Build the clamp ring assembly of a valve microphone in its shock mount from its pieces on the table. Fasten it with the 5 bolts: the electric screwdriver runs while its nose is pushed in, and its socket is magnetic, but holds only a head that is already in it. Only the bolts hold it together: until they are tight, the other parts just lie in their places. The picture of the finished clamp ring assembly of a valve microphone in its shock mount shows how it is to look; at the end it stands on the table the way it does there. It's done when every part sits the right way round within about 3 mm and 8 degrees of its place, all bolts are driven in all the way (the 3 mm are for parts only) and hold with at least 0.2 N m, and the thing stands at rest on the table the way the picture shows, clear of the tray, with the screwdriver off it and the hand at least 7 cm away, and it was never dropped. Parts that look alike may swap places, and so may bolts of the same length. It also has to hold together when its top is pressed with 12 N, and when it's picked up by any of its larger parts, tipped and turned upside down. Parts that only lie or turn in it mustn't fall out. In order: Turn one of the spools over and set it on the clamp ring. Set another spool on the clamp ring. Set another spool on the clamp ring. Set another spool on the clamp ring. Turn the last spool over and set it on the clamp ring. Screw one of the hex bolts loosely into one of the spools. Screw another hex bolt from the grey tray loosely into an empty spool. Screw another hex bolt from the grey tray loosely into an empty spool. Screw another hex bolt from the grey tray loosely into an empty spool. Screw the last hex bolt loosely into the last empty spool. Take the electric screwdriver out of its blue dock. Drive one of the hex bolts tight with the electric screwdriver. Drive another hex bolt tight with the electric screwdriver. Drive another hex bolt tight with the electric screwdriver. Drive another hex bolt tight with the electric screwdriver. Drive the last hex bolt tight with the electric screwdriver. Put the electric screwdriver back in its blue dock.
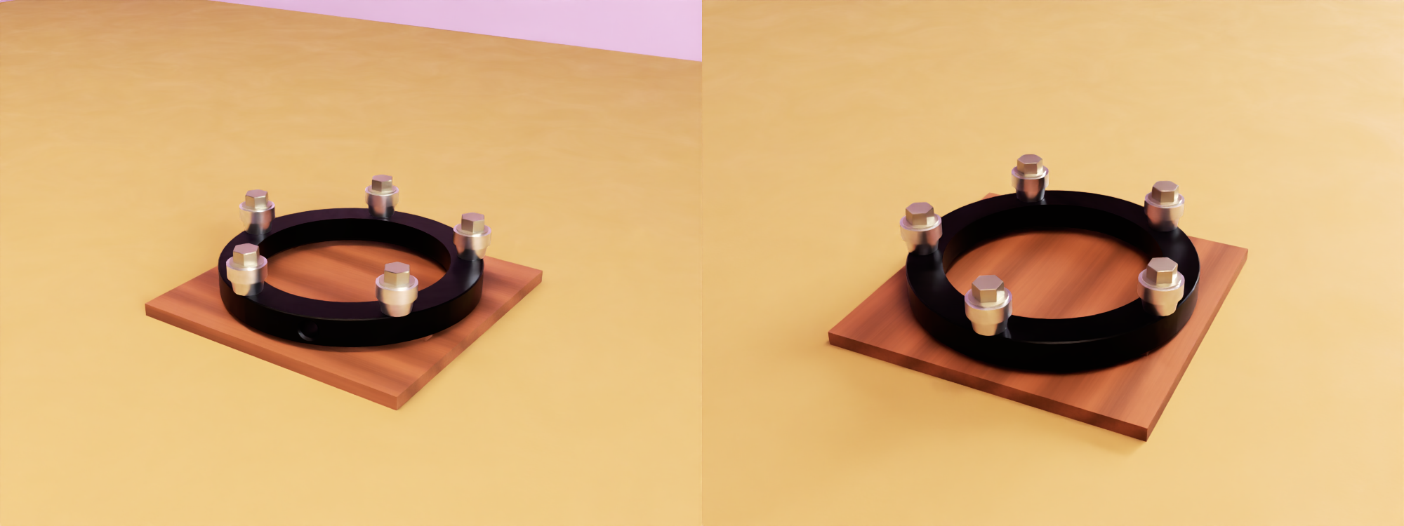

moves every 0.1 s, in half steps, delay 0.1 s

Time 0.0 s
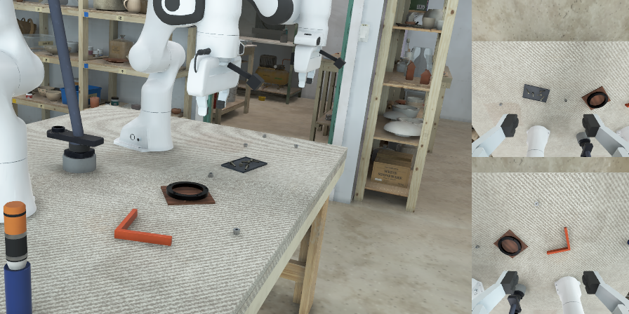C517 R489556515500600500463500407080e376468530 L556552623500600500464500407080e456472684

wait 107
L497502501
L487512500500502500500
L471526500500504500496
L453542500500506500500
L440552501500506500492
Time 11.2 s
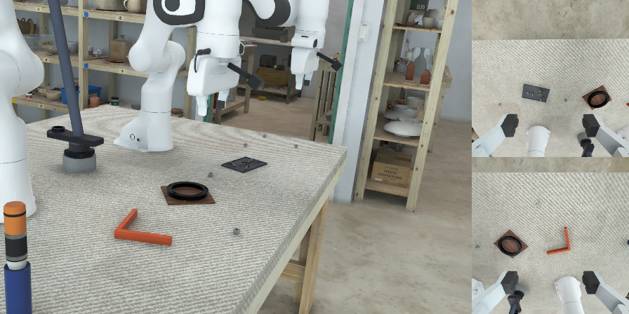C517 R489556515500600500463500407080e376468530 L553555624500600500462500407080e454471685

L431562501500508500500
L428564502500508500496
L427566501500508500500
L427564501500508500497
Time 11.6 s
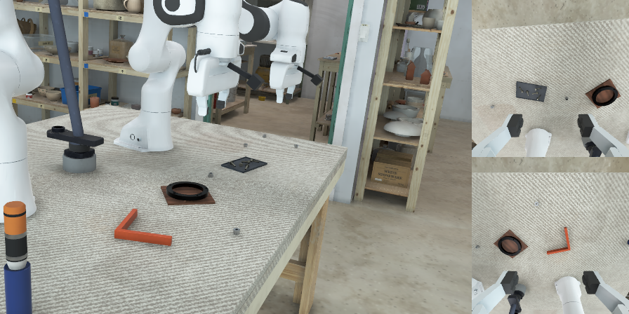C517 R489556515500600500463500407080e376468530 L541566624500600500458500409068e449470687

L425564500500510500500
L425566500500510500496
L425568500500508500500
L427566501500508500496
